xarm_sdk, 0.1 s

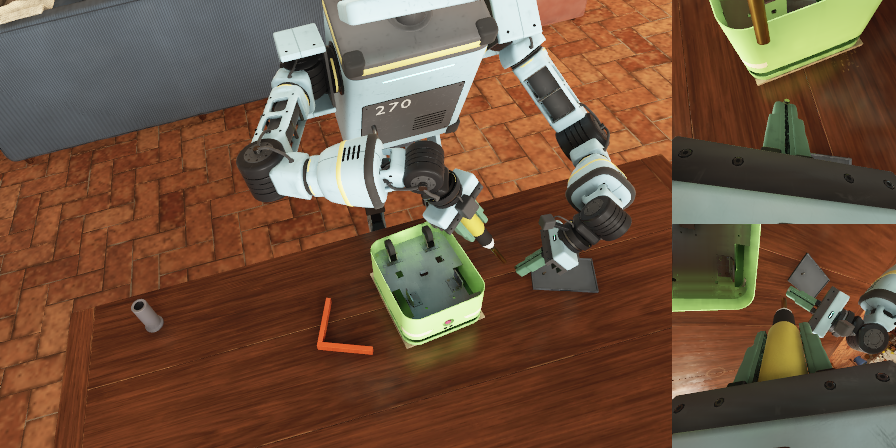R 524 -12 1058, 9 48 -87, -52 77 37, 36. L 538 112 871, -12 -66 -74, -89 41 -22, 2. Base. Camera 1095 -323 1862, -64 5 -77, 23 97 -13
right.set_servo_cartesian([523.6, -12.5, 1058.1, 157.2, 18.6, -153.6])
right.set_gripper_position(276)
left.set_servo_cartesian([538.1, 112.0, 870.7, -163.5, -39.6, -125.3])
left.set_gripper_position(13)
base.move(0.0, 0.0, 0.0)

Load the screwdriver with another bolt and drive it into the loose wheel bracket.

right.set_servo_cartesian([524.4, -8.1, 1051.9, 156.8, 18.6, -153.5])
right.set_gripper_position(198)
left.set_servo_cartesian([539.3, 100.7, 878.2, -173.7, -45.8, -108.9])
left.set_gripper_position(0)
base.move(0.0, -0.2, 0.0)
